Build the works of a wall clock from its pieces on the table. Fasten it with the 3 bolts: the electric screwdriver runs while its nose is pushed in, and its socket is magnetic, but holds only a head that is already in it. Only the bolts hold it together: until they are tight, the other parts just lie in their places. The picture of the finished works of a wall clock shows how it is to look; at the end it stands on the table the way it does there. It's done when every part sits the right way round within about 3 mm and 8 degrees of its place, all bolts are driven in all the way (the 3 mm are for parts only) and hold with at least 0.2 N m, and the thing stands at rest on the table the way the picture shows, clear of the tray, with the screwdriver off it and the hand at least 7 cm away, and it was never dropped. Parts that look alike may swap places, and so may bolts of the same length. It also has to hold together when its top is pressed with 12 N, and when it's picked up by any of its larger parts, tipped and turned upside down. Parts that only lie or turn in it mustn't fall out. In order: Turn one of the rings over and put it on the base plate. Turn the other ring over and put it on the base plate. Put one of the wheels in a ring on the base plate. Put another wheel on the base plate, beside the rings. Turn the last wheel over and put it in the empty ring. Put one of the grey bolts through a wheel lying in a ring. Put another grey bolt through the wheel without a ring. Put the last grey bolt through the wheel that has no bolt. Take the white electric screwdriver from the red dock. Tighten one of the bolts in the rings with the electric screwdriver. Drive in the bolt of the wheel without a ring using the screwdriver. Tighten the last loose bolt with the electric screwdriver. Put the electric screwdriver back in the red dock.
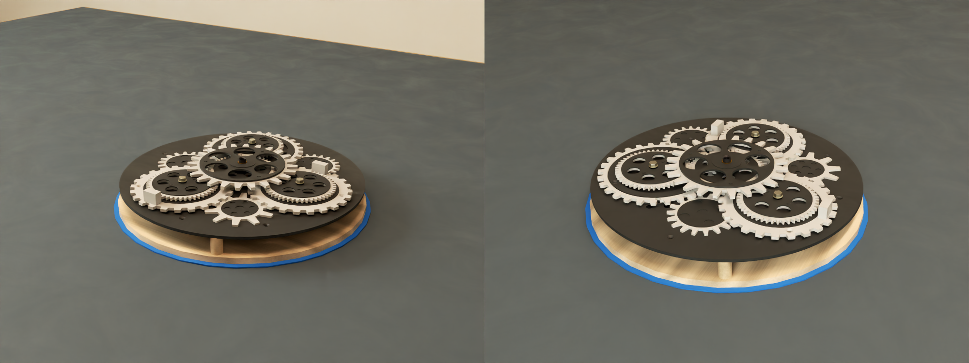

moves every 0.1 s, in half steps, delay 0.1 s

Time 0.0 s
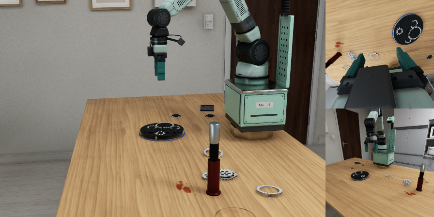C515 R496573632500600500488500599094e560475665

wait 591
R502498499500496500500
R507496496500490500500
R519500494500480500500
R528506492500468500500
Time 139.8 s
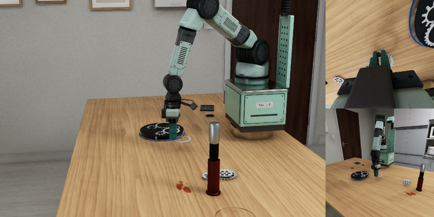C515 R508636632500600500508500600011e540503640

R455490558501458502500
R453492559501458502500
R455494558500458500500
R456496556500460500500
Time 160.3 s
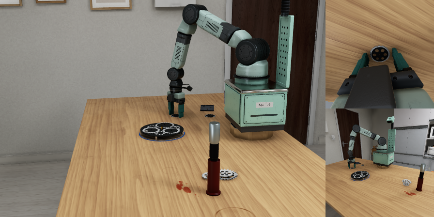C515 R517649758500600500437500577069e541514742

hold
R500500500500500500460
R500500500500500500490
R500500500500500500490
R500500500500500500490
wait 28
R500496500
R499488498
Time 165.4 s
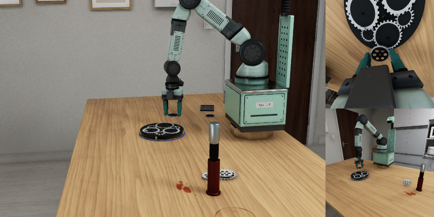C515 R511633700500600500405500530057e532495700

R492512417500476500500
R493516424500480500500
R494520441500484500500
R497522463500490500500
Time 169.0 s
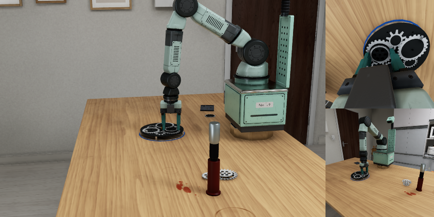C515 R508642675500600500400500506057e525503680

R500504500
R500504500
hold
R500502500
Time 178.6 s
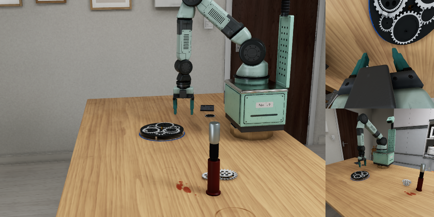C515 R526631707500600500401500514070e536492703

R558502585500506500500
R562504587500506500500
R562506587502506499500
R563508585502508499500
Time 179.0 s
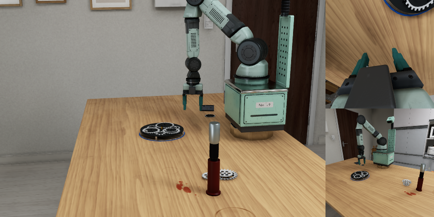C515 R539632726500600500402500519070e543492719

R564510580500508500500
R568516579500506500500
R570522575500506500500
R561530564502506499500
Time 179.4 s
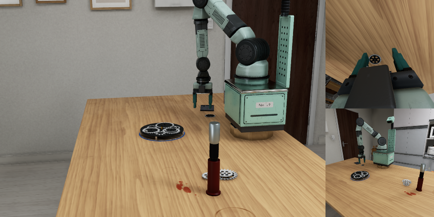C515 R553635743500600500403500524070e553494735

R550536552502504499500
R533536538
R518534524500502500500
R508526512e493528517
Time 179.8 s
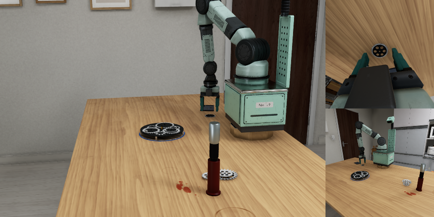C515 R563642754500600500403500526070e558501746

R503516503
hold
R500502500
hold
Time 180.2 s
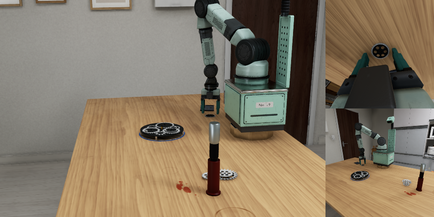C515 R563646754500600500404500527070e556506749

hold
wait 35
R499502498
R499504498
R500508500
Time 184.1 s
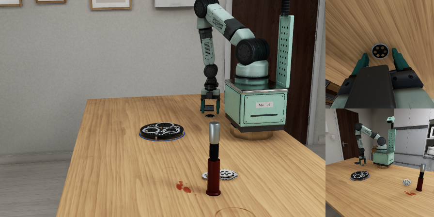C515 R563646754500600500404500527070e556506749

R498510501
R497510500
R499510498
R499508498
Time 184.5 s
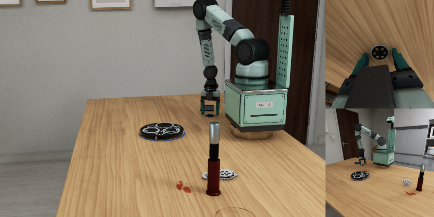C515 R563648754500600500404500527070e554508749

R498506501
R500504500
R502504499
hold
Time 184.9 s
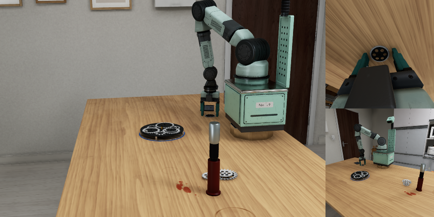C515 R563649754500600500404500527070e553510749

R500502500
R500500500
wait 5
R501500502500500500460
R500500503500500500460
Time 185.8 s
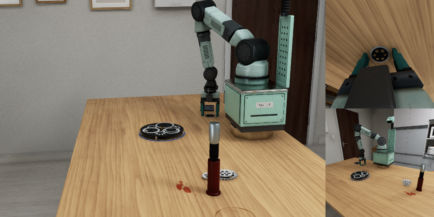C515 R563649754500600500404500527070e553510749

R498500501500500500460
hold
R500500500500500500490
R500500500500500500490
R500500500500500500490
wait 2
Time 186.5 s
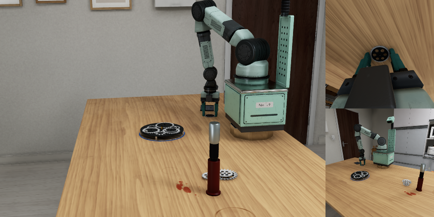C515 R563649754500600500404500527057e553510749

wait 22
R500496500
R502490499
R496478495500502500500
R488464489500506500500
R475456477500512500500
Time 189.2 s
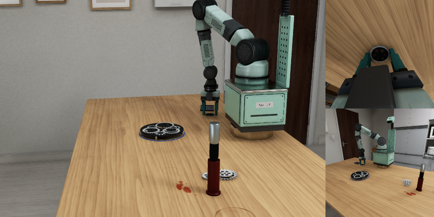C515 R562647754500600500404500527057e554507748

R459456464500518500500
R447462454500524500500
R440468449500528500500
R439474444499530498500
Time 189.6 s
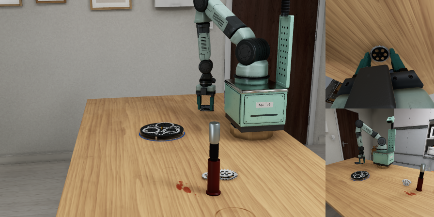C515 R554638747500600501408500540057e554498740

R439478442498530501500
R439484442498530501500
R438490443500530500500
R435494443500530500500
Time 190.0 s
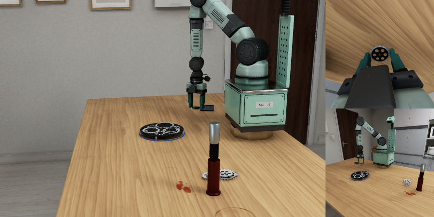C515 R541633734500600500420500560057e548493728

R438496443500530500500
R439498442500530500500
R438500440498528501500
R435502440498530501500
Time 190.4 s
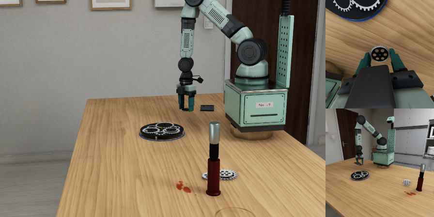C515 R527632721501600500436500577057e540493716

R438506443499530498500
R439508444500528500500
R436508444498528501500
R444512451498528501500
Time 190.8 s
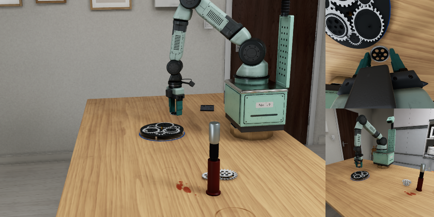C515 R513633708501600500455500589057e533495704

R451516455498524501500
R464518468500516500500
R479522481500510500500
R491522492500506500500
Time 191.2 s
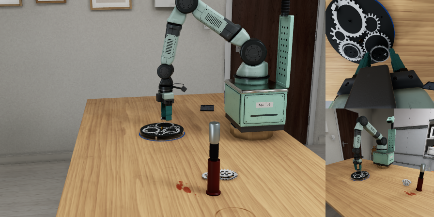C515 R502636699500600499471501596057e528500696

R495516497
R499510498
hold
hold
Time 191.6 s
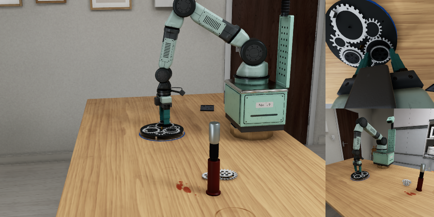C515 R501640697500600499474501596057e525503695

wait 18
R500502500
R500506500
R500508500
R500508500
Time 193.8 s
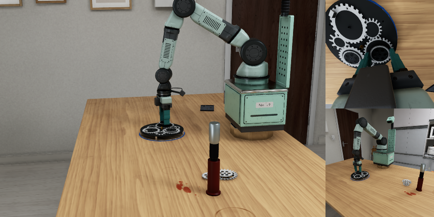C515 R501640697500600499474501596057e525504695

R500508500
R500506500
R500506500
R500506500
